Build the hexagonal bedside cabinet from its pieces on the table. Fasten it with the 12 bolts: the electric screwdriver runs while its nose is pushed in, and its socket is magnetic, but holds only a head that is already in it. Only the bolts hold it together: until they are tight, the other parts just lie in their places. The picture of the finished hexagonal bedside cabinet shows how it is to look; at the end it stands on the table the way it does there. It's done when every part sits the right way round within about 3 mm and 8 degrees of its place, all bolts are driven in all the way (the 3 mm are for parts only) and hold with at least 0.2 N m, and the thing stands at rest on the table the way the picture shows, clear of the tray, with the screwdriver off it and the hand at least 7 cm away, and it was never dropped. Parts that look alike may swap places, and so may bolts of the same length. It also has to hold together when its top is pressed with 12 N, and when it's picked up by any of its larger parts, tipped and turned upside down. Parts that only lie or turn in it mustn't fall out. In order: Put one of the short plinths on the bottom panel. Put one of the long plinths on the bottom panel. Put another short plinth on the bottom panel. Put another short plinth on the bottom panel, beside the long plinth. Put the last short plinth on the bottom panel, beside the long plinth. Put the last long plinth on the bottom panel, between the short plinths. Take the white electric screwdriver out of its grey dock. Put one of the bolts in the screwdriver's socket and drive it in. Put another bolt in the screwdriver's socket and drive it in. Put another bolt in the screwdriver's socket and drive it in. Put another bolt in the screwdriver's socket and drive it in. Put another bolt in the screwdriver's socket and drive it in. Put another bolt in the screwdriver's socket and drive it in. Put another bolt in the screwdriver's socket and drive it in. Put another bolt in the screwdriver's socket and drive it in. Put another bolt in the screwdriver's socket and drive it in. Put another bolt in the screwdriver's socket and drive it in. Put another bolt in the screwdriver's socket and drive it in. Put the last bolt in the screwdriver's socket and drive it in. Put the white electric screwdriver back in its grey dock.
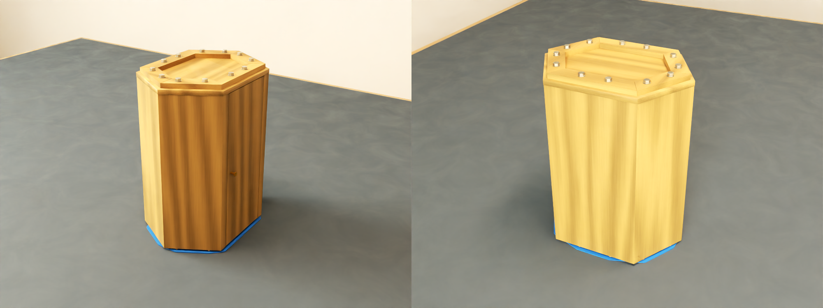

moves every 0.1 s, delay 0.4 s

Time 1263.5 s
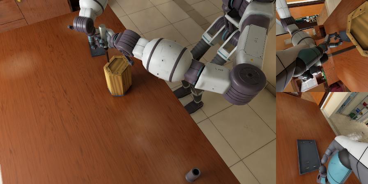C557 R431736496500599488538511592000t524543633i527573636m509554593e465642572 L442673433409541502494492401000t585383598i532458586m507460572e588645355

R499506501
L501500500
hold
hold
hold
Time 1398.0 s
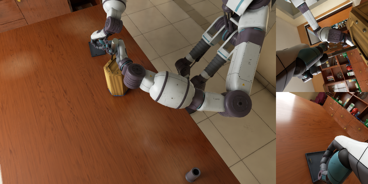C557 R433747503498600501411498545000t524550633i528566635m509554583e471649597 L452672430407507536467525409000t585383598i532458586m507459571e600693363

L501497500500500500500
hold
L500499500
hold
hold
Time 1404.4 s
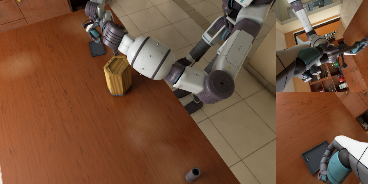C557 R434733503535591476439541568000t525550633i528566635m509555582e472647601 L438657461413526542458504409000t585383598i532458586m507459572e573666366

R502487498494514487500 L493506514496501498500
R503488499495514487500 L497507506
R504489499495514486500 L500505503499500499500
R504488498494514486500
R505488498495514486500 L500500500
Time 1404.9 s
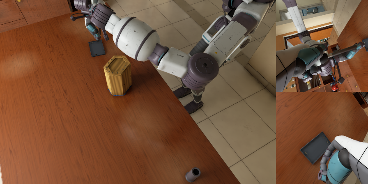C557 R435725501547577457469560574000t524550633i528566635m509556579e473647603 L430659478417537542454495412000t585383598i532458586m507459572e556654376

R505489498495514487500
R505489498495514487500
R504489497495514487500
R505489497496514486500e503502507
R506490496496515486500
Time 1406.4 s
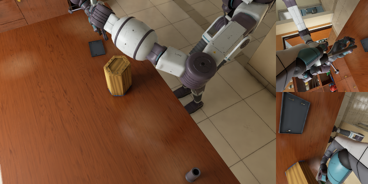C557 R442706493531530410567560543000t524550633i528566635m509556579e479654615 L429661479417538541453494412000t585383598i532458586m507459572e555654377

R506491492497514485500
R507492492497514486500
R507493491496513486500
R506494490496513485500
R505494490497513485500
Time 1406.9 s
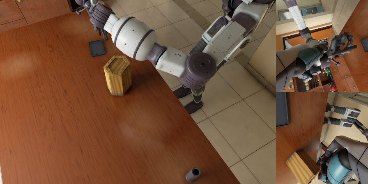C557 R445700488511519402590539518000t524550633i528566635m509556579e483656622 L430661479417538541453494412000t585383598i532458586m507459572e554654377

R506494489497513485500
R505494488497513485500
R504496487497513486500
R502497487497512487500
R501499488497509489500
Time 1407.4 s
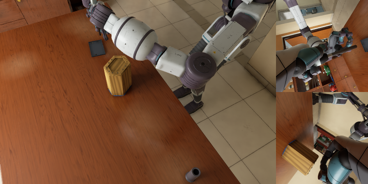C557 R447697483493515401599517496000t524550633i528566635m509556579e486658626 L429661479417538541453494412000t585383598i532458586m507459572e554654377

R500499489497507491500
R499500491498504495500
R500501494499502498500
R500500497500501499500
hold
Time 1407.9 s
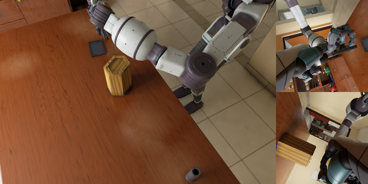C557 R447695477477514404597493476000t524550633i528566635m509556579e489661629 L430661479417538541453494412000t585383598i532458586m507459572e554654377

hold
hold
hold
hold
hold
hold
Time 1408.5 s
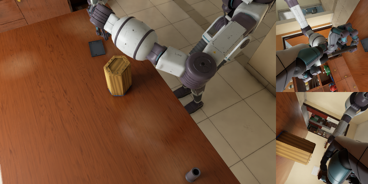C557 R447696475475514404596489473000t524550633i528566635m509556579e488663628 L430661479417538541453494412000t585383598i532458586m507459572e554654377

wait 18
R499500499500501500500
R498499497500502500500
R496499495500503500500e498498498
R494499494500504500500
R495499494500504500500
R497499495
R499498497
R500497498
R501497498
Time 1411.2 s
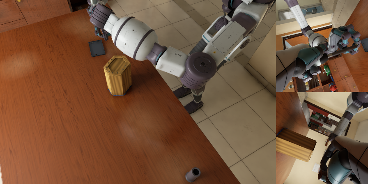C557 R445695473470514406594489469000t524550633i528566635m509556579e488662627 L430661479417538541453494412000t585383598i532458586m507459572e554654377

R501498498
R501499499
R501499500
hold
R500499501
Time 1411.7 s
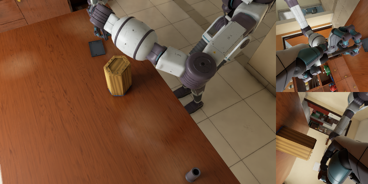C557 R444694471469514406594489468000t524550633i528566635m509556579e487662627 L430661479417538541453494412000t585383598i532458586m507459572e554654377

R499499500
hold
R500500499
R501500499
hold
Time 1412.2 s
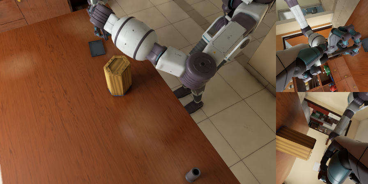C557 R444694471469514406594489468000t524550633i528566635m509556579e487662627 L430661479417538541453494412000t585383598i532458586m507459572e554654377

R501500501
R500500502500501500500
R499500502500502500500
R499499500500504500500
R499499499500504500500
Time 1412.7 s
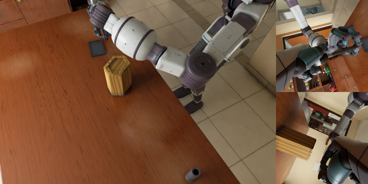C557 R444694471469514406594489468000t524550633i528566635m509556579e487662627 L430661479417538541453494412000t585383598i532458586m507459572e554654377

R501499498500505500500
R503498498500505501500
R503499500
hold
R500499502500498500500
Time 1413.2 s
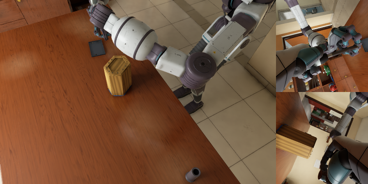C557 R444694471465514408592489463000t524550633i528566635m509556579e488662628 L430661479417538541453494412000t585383598i532458586m507459572e554654377

R498499501500495500500
R497499500500492500500
R498499499500491500500
R499500499500491500500
R500500500500492499500
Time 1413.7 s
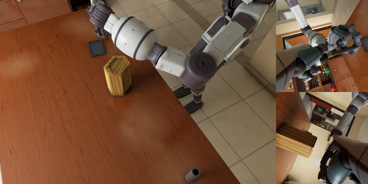C557 R444693471463514408591490461000t524550633i528566635m509556579e489662629 L430661479417538541453494412000t585383597i532458586m507459572e554654377

R500500501500494499500
R500500501500496500500
hold
hold
L501499500
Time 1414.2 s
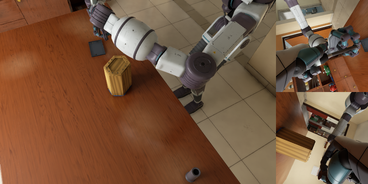C557 R444693471476514404596489475000t524550633i528566635m509556579e486662624 L429661479417538541453494412000t585383597i532458586m507459572e554654377

R500501500
hold
R500502499
hold
hold
hold
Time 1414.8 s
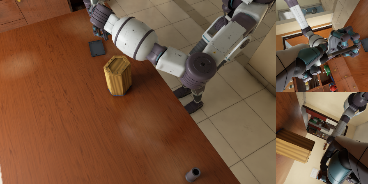C557 R444693471479514403597489477000t524550633i528566635m509556579e485663623 L430661479417538541453494412000t585383597i532458586m507459572e555654377

hold
hold
hold
hold
hold
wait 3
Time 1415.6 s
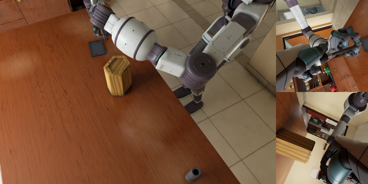C557 R444694471479514403597489477000t524550633i528566635m509556579e485663623 L430661479417538541453494412000t585383597i532458586m507459572e555654377

hold
hold
hold
hold
hold
Rt502504498
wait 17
R500501500t500502499i500498499
Rt499500500i500499500
Rt500499500i500501500
hold
Rt501498500i500502500
hold
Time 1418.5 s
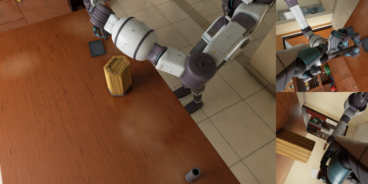C557 R444694471479514403597489477000t524550633i528566635m509556579e485663623 L430661479417538541453494412000t585383597i532458586m507459572e555654377

Rt500495500i499506500m500500501
Rt500495500m500499506
Rm500500507
Rm500500507
Ri500501501m500500507
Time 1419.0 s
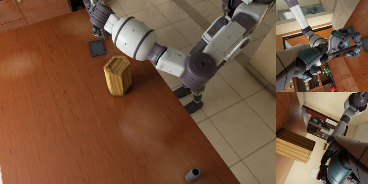C557 R444694471479514403597489477000t525548633i528568635m509556579e485663623 L430661479417538541453494412000t585383597i532458586m507459572e554654377

Rm500499506
R501499501
R501499503m500500502 L500497500
R501499506 L501495500
R502499508500501499500e504495507 L502492499
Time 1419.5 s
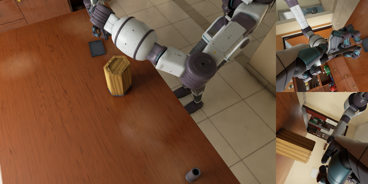C557 R444694471479514403597489477000t524543633i527573635m509555590e485663623 L430661479417538541453494412000t585383597i532458586m507459572e554654377

R503499510499503498500 L505492495
R504499511499506497500 L509491490500499500500
R504500510498509494500 L515494482500497499500
R505498508497511492500 L520495475500496499500
R505499506497513490500 L525500467499495499500e534494473
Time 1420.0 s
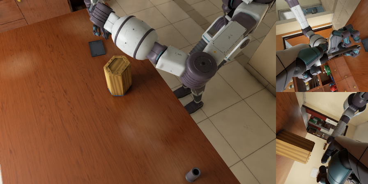C557 R445694473478514404596488476000t524543633i527573636m509554592e486662625 L430659479417538541453494412000t585383597i532458586m507459572e555653377

R505500505497515489500 L529505461499494500500
R505502504498515488500 L530509460500494500500
R505500503498515488500 L528512464500495499500
R505502502499514487500 L523517471500496499500
R505504502500514486500 L517518477500496499500
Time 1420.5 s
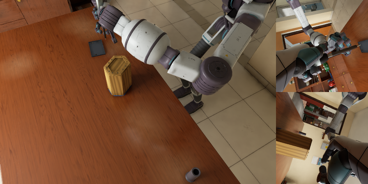C557 R446693478462515409588475459000t524543633i527573636m509554593e492663633 L439658467415538535460494409000t585383597i532458586m507459572e565651369

R504504500500514486500 L511518484500497499500
R504503497501514486500 L507515492
R503503496502512487500 L503512496500499499500
R503502495502511487500 L501507499
R502502495502510487500 L500503500
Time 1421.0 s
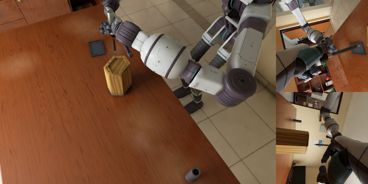C557 R448695480443527422564454438000t524543633i527573636m509554593e500667641 L452666450412538527468494405000t585383597i532458586m507459572e586654357

R502503496503510487500
R501502496503509488500e515548490
R501502496504510486500
R500503496505510485500
R499503495505510485500
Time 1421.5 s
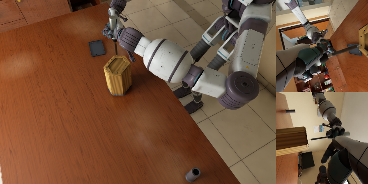C557 R449697478438543434540446426000t524543633i527574636m509554593e504677641 L452670449411538527469495405000t585383597i532458586m507459572e588656356

R499502495506509485500
R499501494507509484500
R499501494508508484500
R499502494508507484500
R499502494509506484500
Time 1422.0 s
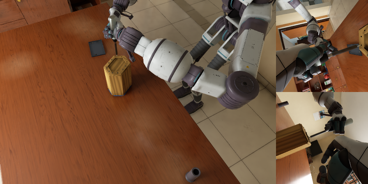C557 R449700476443564449513446417000t524543633i527574636m509554593e509698634 L452670449411538527469495405000t585383597i532458586m507459572e588656356

R499502494510506484500
R498502494510505484500
R498502494510504484500
R498503495511504484500
R498503495512503484500
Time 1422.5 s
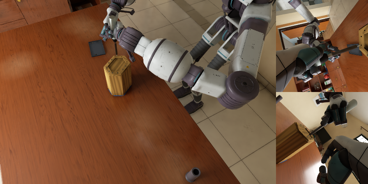C557 R449702474458584466489458410000t524543633i527574636m509554593e502703622 L452670449411538527469495405000t585383597i532458586m507459572e588656356

R498503494512502484500
R498502494511501486500
R499502495510501488500
R499502497507501491500
R499501498505501494500
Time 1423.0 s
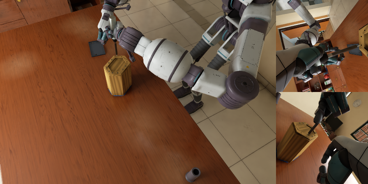C557 R449705472483598486474482405000t524543633i527574636m509554593e491700608 L452670449411538527469495405000t585383597i532458586m507459572e588656356

R499501499503500497500
hold
hold
hold
hold
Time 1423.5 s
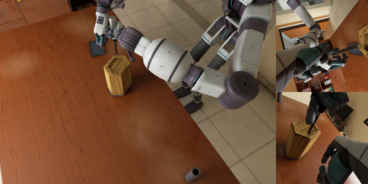C557 R449706471500600499470499404000t524543633i527574636m509554593e485697597 L452670449411538527469495405000t585383597i532458586m507459572e588656356

hold
hold
hold
hold
hold
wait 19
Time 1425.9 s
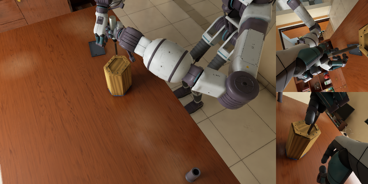C557 R449706471500600500471500404000t524543633i527574636m509554593e484696596 L452670449411538527469495405000t585383597i532458586m507459572e588656356

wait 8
Ri500499500
R499501502500499500500t500501500 L500500500
R496504503500497500500 L500501500
R492509507500494500500 L500502500
R488514510500491500500 L500502500
R484519514499487501500 L500502499
R481523517499484501500
R479527519500482501500 L500501500
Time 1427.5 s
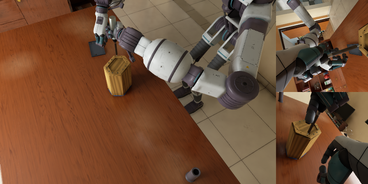C557 R449706471500600500472500404000t525544633i527573636m509554593e484696597 L452670449411538527469495405000t585383597i532458586m507459572e588656356

R478528519500482501500
R477528520500481500500 L500501500
R477528520500481501500
R478528519499482501500 L500500500
R480529519500482501500
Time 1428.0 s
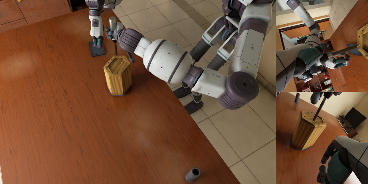C557 R440717479499600499496499400000t525544633i527573636m509554593e487697601 L452671449411538527469495405000t585383597i532458586m507459572e588657356

R482529517500482501500e496499491
R484529514500483501500
R487526512500487501500
R490522508501490501500 L500500500
R494515505501493501500
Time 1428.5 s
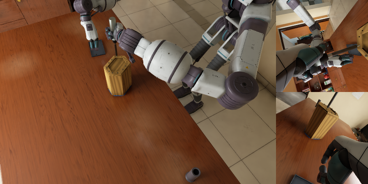C557 R429731489498600497529498404000t525544633i527573636m509554593e487699599 L452672449411538527469495405000t585383597i532458586m507459572e588657357

R497509502501496500500 L501499500
hold
R500501500 L501499501
R500500500500500501500 L500500501
L499500500
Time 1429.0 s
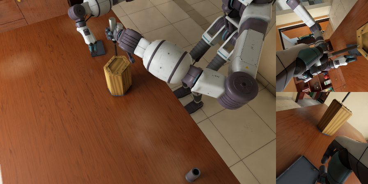C557 R422744494498600496550498413000t525544633i527573636m509554593e485700594 L452672449411538527469495405000t585383597i532458586m507459572e588657357

hold
L501499498
hold
L502499500
L501500502
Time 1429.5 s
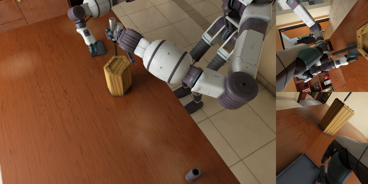C557 R422745494497600497551498414000t525544633i527573636m509554593e485700593 L452672449411538527469495405000t585383597i532458586m507459572e588657357

L500500502
L499500501
L499500499
hold
hold
